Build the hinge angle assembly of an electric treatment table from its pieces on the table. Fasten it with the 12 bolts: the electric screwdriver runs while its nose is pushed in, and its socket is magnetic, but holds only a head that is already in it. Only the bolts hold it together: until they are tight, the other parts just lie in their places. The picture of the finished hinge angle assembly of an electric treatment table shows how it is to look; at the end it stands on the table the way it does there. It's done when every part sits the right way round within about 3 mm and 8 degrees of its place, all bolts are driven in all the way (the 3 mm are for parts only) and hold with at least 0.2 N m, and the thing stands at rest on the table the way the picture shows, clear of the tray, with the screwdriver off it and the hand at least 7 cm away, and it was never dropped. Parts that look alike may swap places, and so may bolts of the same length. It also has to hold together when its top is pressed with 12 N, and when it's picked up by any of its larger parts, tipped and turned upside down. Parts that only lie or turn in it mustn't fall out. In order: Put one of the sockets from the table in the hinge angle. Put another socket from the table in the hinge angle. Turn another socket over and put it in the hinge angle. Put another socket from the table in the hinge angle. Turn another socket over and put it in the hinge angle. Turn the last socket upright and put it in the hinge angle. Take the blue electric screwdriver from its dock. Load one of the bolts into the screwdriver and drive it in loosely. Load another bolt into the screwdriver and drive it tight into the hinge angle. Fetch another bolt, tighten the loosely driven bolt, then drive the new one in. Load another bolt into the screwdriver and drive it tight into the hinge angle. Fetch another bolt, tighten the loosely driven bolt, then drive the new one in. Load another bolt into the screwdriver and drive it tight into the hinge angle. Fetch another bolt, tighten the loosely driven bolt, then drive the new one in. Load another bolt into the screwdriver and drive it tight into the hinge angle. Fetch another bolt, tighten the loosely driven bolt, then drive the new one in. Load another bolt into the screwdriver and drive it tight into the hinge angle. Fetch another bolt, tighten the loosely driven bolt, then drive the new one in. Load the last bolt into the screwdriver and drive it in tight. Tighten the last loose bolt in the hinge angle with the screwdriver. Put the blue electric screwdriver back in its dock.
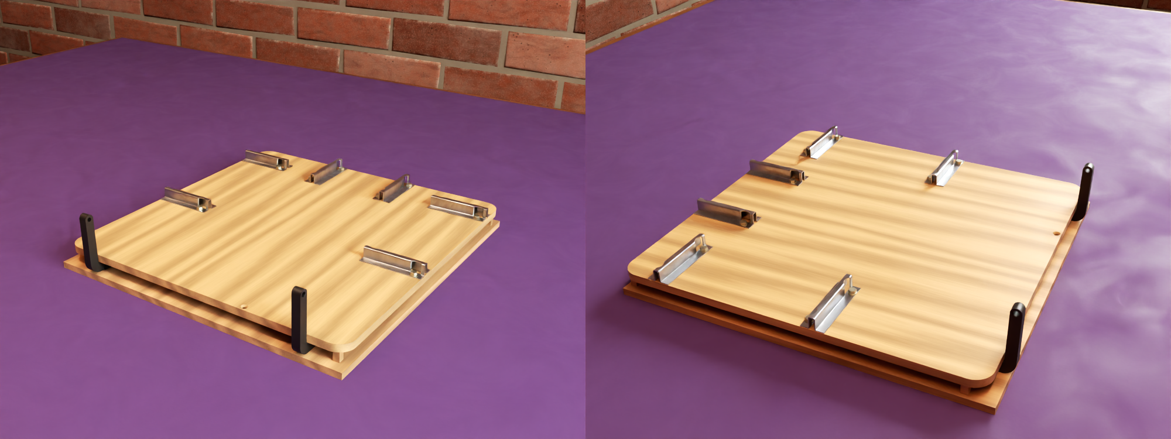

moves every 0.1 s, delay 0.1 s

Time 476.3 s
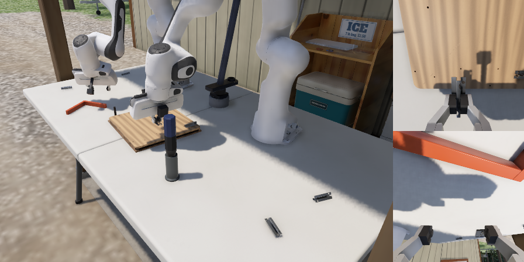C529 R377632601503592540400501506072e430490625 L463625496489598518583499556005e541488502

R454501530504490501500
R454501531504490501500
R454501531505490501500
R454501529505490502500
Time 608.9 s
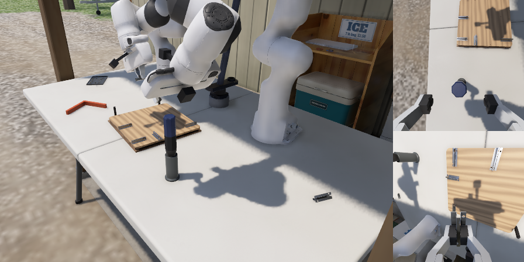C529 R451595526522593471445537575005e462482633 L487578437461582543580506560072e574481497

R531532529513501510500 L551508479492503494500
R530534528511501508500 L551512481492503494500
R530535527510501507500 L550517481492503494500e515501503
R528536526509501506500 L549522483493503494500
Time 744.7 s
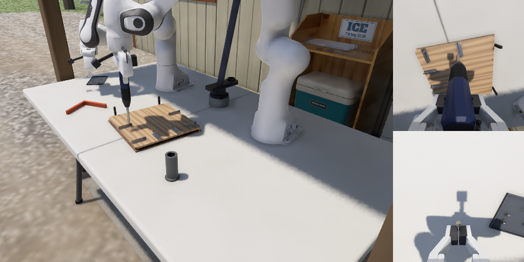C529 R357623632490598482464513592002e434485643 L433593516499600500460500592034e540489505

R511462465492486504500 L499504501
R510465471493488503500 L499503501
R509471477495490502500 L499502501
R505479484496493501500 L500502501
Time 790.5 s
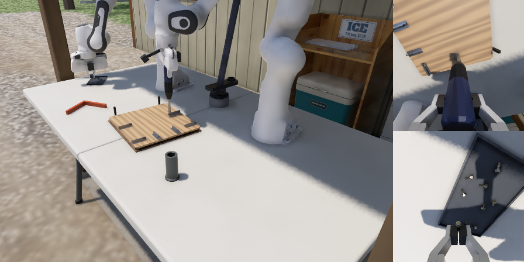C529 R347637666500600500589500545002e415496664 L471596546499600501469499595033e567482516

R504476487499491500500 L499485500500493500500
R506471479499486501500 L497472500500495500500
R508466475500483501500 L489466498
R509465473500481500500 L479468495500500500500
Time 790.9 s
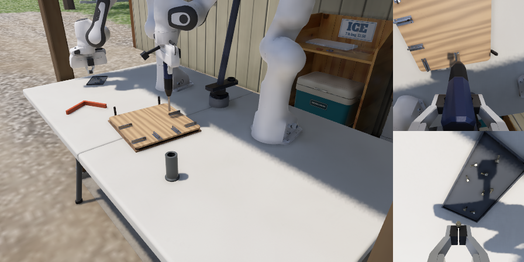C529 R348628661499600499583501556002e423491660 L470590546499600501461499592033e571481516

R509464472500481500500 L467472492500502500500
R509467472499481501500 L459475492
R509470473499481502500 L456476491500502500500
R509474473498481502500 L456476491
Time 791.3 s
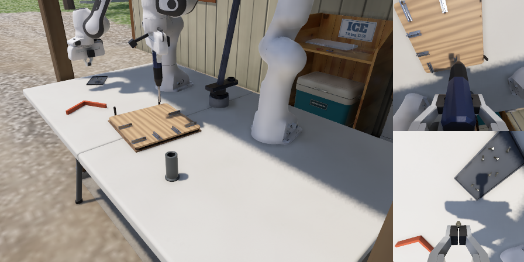C529 R352614650497600499564503577002e438484649 L458579543500600500462500592033e565482515

R509478472498481502500 L456476491500502501500
R509481472498482503500 L456476491
R510484472497482503500 L455476491501502501500
R509486471497482504500e524500486 L456476491
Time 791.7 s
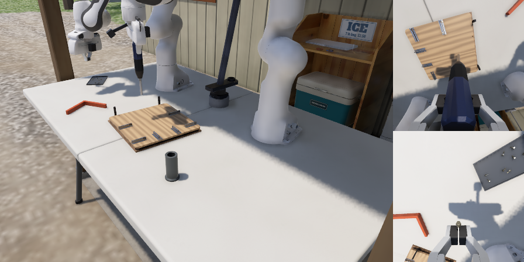C529 R356604638494600495541507591002e450482639 L440569540500600500464500593033e552484512

R510490472496482504500 L456476491500502501500
R509491472496482504500 L456476491
R509493473495482504500 L456477491500502500500
R509495472495482504500 L456477491
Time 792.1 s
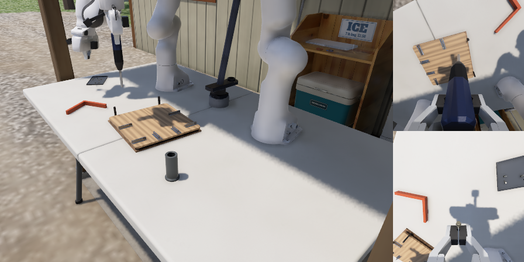C529 R359600627489599488515513598002e459482635 L422559536500600500467500594033e538490509

R509497473494482504500 L457477491501502501500
R509498472494482504500 L460479492
R510498473494483505500 L466483493500501501500
R511499472494483505500 L474490495
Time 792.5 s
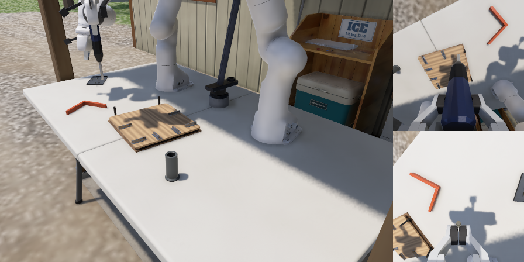C529 R363598615487597478487521597002e464482636 L404550532500600501469499595033e522500508

R510499472493483505500 L485499497
R510499471493483505500 L494505499
R510499472493483506500 L499504500
R511500472493483506500
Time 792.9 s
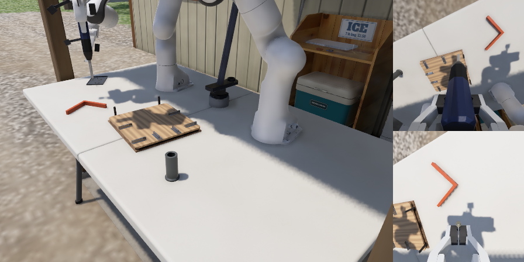C529 R367597603487593466462527588002e465481638 L397549531500600501470499595033e514507509

R511501472492484506500
R510500471492484506500 L500498500
R510500472491485507500
R511501471491485507500
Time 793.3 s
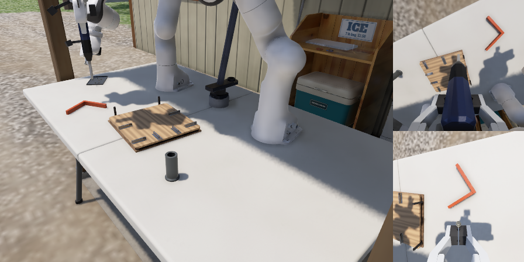C529 R371597591488587453439531573002e464481639 L397550531500600501469499595033e514507509

R512502471491485507500
R511502471491485506500
R511502471490485507500
R511502472490485507500
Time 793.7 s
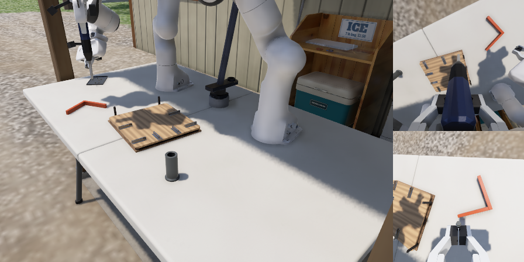C529 R376598579491579440422532554002e460481639 L397550531500600501469499595033e514507509

R512502472490485508500
R512502472490485508500
R512503472491485508500
R512503472490486508500
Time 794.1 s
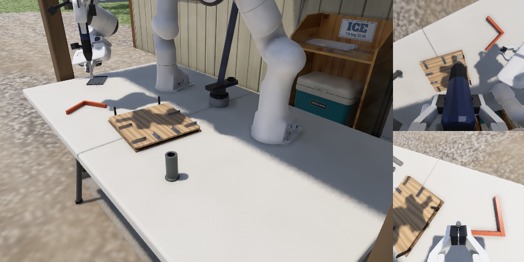C529 R381599567497569428409527531002e455482637 L397550531500600501469499595033e514507509

R512503472489486508500
R513504473489487508500
R512504473489487507500
R512504472488487507500
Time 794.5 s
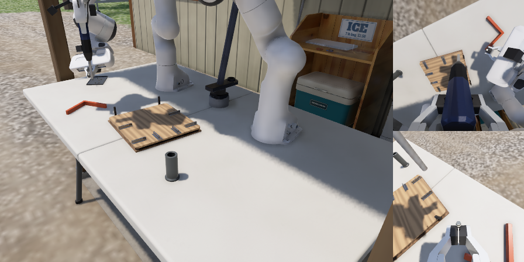C529 R386600555504558419402518508002e448483634 L397550531500600501469499595033e514507509

R512505472487487506500
R513505472486488505500
R513504472485488504500
R513504474486489503500e470512492
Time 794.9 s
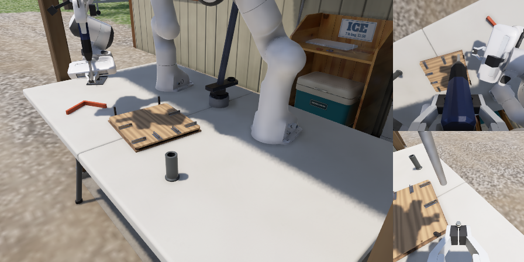C529 R391602543515544411401508487002e439486630 L397550531500600501469499595033e514507509

R511504478488491501500
R509503482490493500500
R506502488493495499500 L500499500
R504501493495497499500
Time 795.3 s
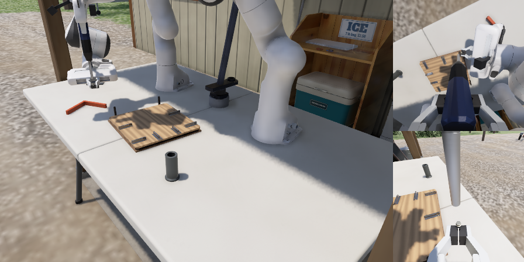C529 R395604533526529408404501473002e428490627 L397550531500600501469499595033e514507509

R501501497
hold
hold
hold
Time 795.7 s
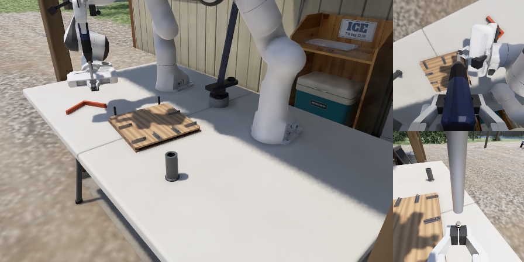C529 R396604531529524407405500470002e425492626 L397550531500600501469499595033e514507509

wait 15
L500500500500498500500
L500501500500495500500
L500503501500491500500
L500504501500488500500
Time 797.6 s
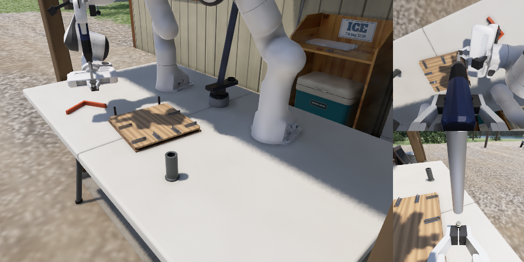C529 R396604531529524407405500470002e425492626 L397550531500600501466499594033e514507509

L500506501500485500500
L500506500500484500500
L500505500500486500500
L500504500500488500500
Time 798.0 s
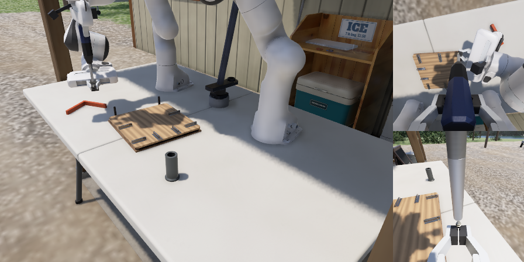C529 R396604531529524407405500470002e425492626 L397553531500600501447499585033e515507509

L500503501500491500500
R500499500 L500503501500494500500
L500503500
L500503499500499500500
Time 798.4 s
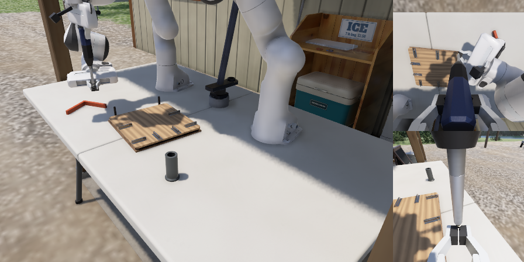C529 R396604531529524407405501470002e425492626 L397555531500600501436499577033e515507510

hold
L501501500
L501501500
L500502500
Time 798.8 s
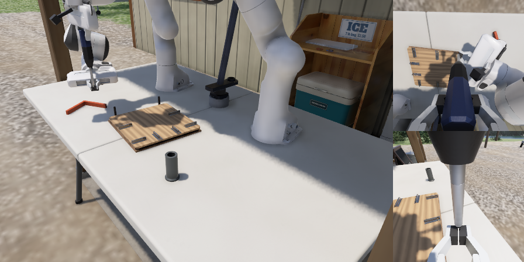C529 R396604531529524407405500470002e425492626 L397556531499600500435499576033e515506510

hold
hold
hold
hold
hold
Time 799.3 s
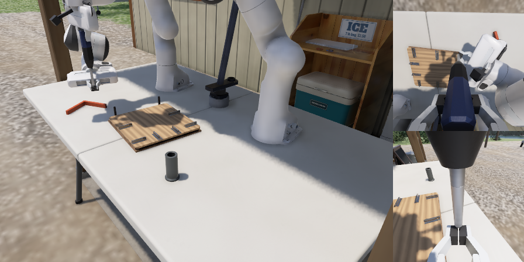C529 R396604531529525407405500470002e425492626 L397557531500600500435499576033e515507510

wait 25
R500500500500500500515
R500500500500500500510
hold
hold
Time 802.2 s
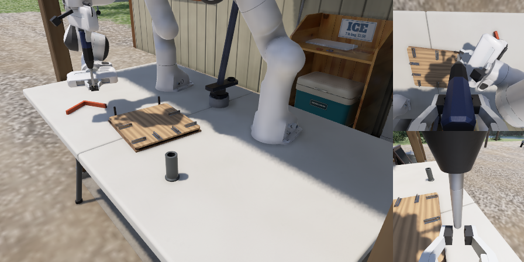C529 R396604531529525407405500470017e425492626 L397557531500600500435500576033e515507510

hold
hold
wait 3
R499499504
R497497511500500500497
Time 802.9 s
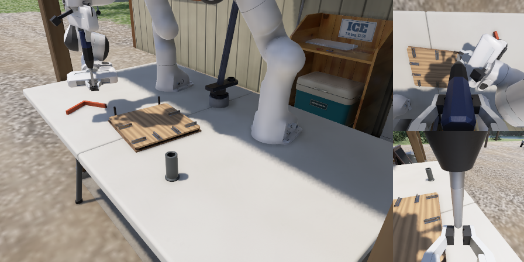C529 R396604531529525407405500470012e425492626 L397557531500600501435499576033e515507510

R492498523502501501506 L502495500
R489502534506502502500 L504490501
R486506542510503503500 L515492503500502500500
R484510546512504504500 L529503506500504500500
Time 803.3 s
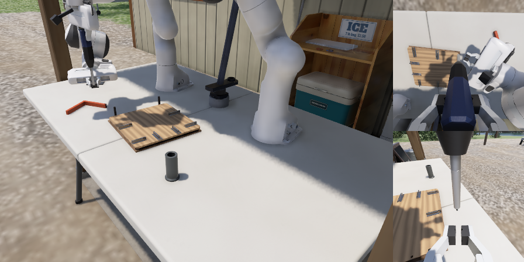C529 R393604540527528408404500472008e428489629 L397555531500600501435499576033e516506510

R483513548514504504500 L541513509500506500500
R481514550515504504500 L547516512500506500500
R481514550515505503500 L549516512500506500500
R482514551515505503500 L549516511499507499500
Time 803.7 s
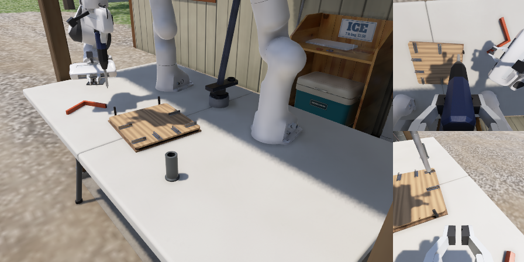C529 R386609560520546414403500478008e434486634 L412560535499600501441499581033e530494509

R482515551515505503500 L549516510499507499500
R482514550516504503500 L549516511500506499500
R483515550516505503500 L549515511500506499500
R483514550516505503500 L549515511500506499500
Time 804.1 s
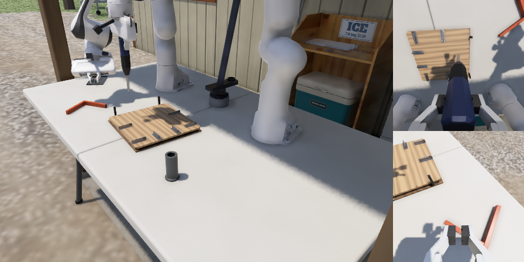C529 R379614581512564424401500484008e437485637 L433567539499600501449499586033e547486511

R483514550516505502500 L549515512500507499500
R483513549516505502500 L549515511500507499500
R483513550516505502500 L548516510499507499500
R482513550516505501500 L548515510499506500500
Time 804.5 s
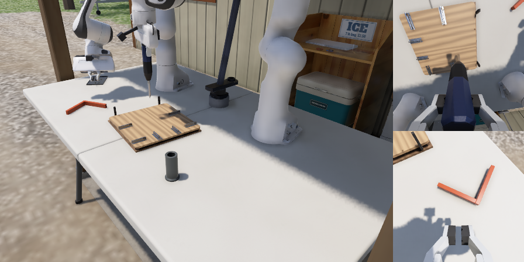C529 R373620602506579439400500491008e437485640 L453574543499600501458499591033e563482514

R482514550515505501500 L548515511499506500500
R482514550515505501500 L547514510500506499500
R482513551516505501500 L539517509500505499500
R482513551516505501500 L528519506500504499500
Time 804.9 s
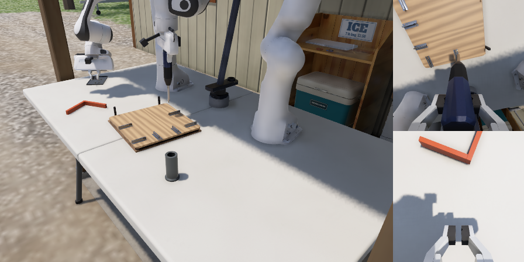C529 R366626623501590457400501498008e432486642 L473581548499600501466499594033e579481516

R483514551516505500500 L516518503
R483514551516505500500 L507514501
R483513550516505500500 L502507501
R484512549515504500500 L500502500
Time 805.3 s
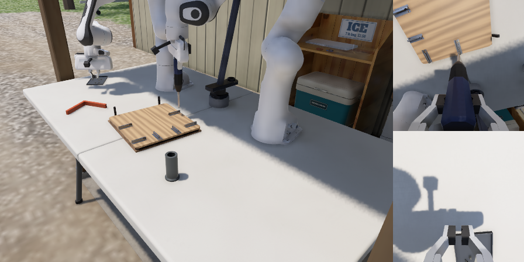C529 R359631644500597477400501505008e425489645 L481589549500600501470499595033e582482516

R486511543513504500500 L500499500
R488510536511503500500
R492511523508502500500
R495511512505501500500
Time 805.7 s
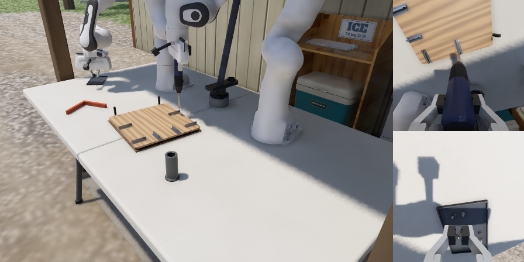C529 R353635662500600495401501511008e417493645 L482590549500600501470499595033e581482516

R499508503
R500504501
hold
hold
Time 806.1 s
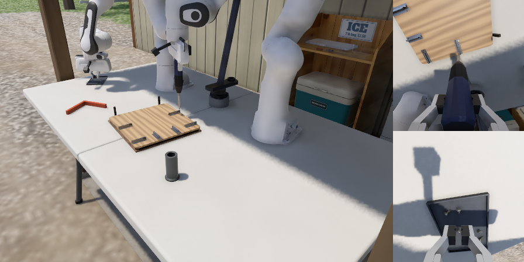C529 R352638665500600499401500512008e414495645 L482590549500600501470499595033e581482516

hold
hold
hold
hold
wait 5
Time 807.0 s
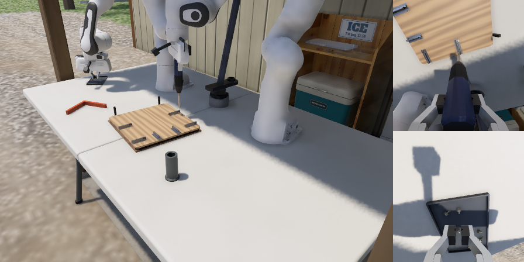C529 R352639665500600500401500512008e414495645 L482590549500600501470499595033e581482516

hold
hold
hold
hold
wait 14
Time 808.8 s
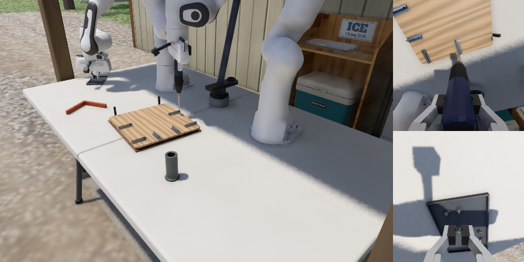C529 R352639665500600500401500512008e414495645 L482590549500600501470499595033e581482516

hold
hold
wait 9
R499501500500499500500 L500502500
R499502500500497500500 L500506499
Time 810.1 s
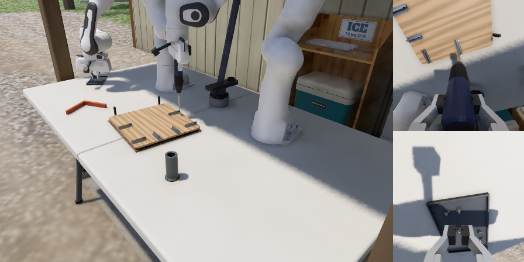C529 R352639665500600500401500512008e414495645 L482590549500600501470499595033e581482516

R499503500500494500500 L500508499
R499504499500492500500 L499506499
R499506499500491500500 L499505500
R499506500500490500500 L500504500
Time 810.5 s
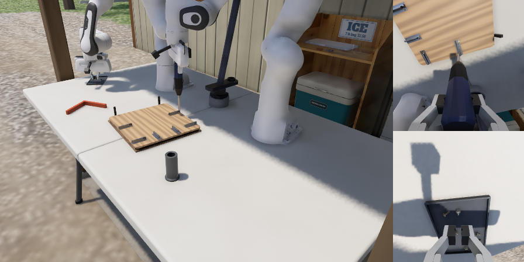C529 R352640665500600500400500504008e412496645 L481593549500600501470499595033e579481516

R499506501500491500500 L500502500
R499506499500491500500 L500501500
R500507500500494500500 L500501500
R500507500500497500500 L500501500
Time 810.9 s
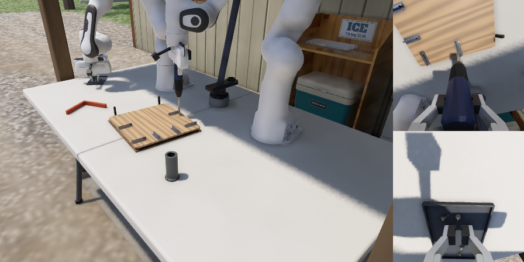C529 R351642665501600500400501490008e410498646 L481594549500600501470499595033e578481516

R500506500 L500501500
R500504500 L500500500
R499502500500500501500
hold
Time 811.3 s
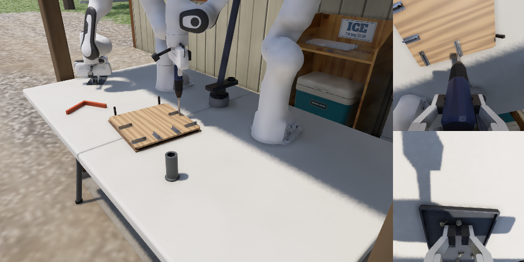C529 R352645665501600500401501488008e408499647 L481595549500600501470499595033e577481516

hold
R500500500
hold
hold
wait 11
